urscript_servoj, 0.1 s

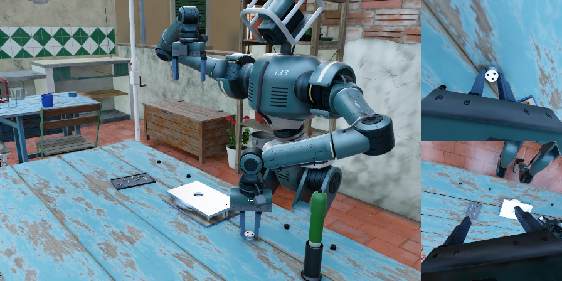R joints 120 57 -76 122 -52 112 -130, 295 -215 389, 0 1 -100, -42 91 1, 97. L joints 76 51 -98 103 -103 74 -81, 436 237 23, 0 0 -100, 70 -71 0, 27. Torso joints 356. Base. Camera 1112 856 567, -62 -72 -30, -76 65 1
servoj([2.1004, 0.9864, -1.3189, 2.1216, -0.9109, 1.9548, -2.2675]) # right
rq_move(30) # right
servoj([1.3345, 0.8944, -1.7148, 1.8009, -1.7984, 1.2903, -1.4142]) # left
rq_move(193) # left
set_torso([0.356])
set_base([0.000, 0.000, 0.0000])

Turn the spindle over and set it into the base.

servoj([2.0588, 1.0408, -1.3705, 2.1451, -0.9433, 1.7979, -2.2304]) # right
rq_move(123) # right
servoj([1.3543, 0.9109, -1.6737, 1.8107, -1.7249, 1.2882, -1.4455]) # left
rq_move(207) # left
